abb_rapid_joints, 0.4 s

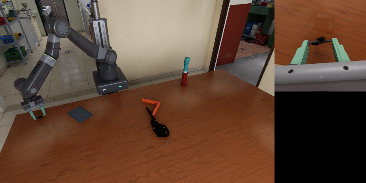R joints 54 56 71 -2 53 -75, 348 -514 39, -3 0 -100, 38 -93 -1, 47. Torso joints 420. Base. Camera 1301 -164 703, -80 25 -55, 33 94 -4
MoveAbsJ [53.9,56.1,71.3,-1.5,52.9,-75.3], vmax, fine, tool0;
g_MoveTo 47.3;
Set_torso [419.6];
Set_base [0.0,0.0,0.0];

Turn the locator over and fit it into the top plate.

MoveAbsJ [60.3,55.8,69.5,19.1,54.0,-93.9], vmax, fine, tool0;
g_MoveTo 44.8;
Set_base [0.0,0.3,0.0];
